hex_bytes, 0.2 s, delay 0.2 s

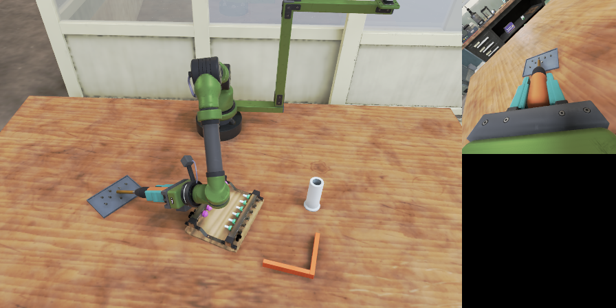R -216 799 710, -83 41 39, 53 32 78, 32. Camera 884, 0 68 74, 100 0 0

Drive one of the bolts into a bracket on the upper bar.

7F780D8BA800800800D5A
